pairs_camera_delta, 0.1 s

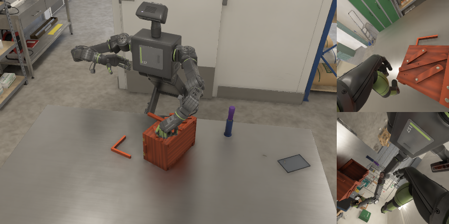R -277 -240 1936, 59 57 -57, 80 -28 53, 96, tips 15 -12 123, 21 106 124, 4 106 125, -12 107 122, -28 105 102. L -7 125 1671, -1 80 60, 97 -13 20, 18, tips 17 -24 107, 17 -70 108, 7 -43 74, -10 -40 66, -21 -39 60. Base. Camera 2090, 1 -80 -60

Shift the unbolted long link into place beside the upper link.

R: position x=+0 y=+0 z=+0 rotation rx=+0.0 ry=-0.1 rz=+0.0 thumb thumb_x=+0 thumb_y=+0 thumb_z=+0 index index_x=+0 index_y=-1 index_z=+0 middle middle_x=+0 middle_y=+0 middle_z=-1 ring ring_x=+0 ring_y=+0 ring_z=+0 little little_x=+0 little_y=+0 little_z=+0 | L: position x=-2 y=+0 z=+1 rotation rx=+0.1 ry=+0.6 rz=+0.4 grip=+1 thumb thumb_x=+0 thumb_y=+0 thumb_z=+0 index index_x=+0 index_y=+0 index_z=+0 middle middle_x=+0 middle_y=+0 middle_z=+0 ring ring_x=+0 ring_y=+0 ring_z=-1 little little_x=+0 little_y=+0 little_z=+0 | base forward=+0 left=+0 turn_left=+0.0
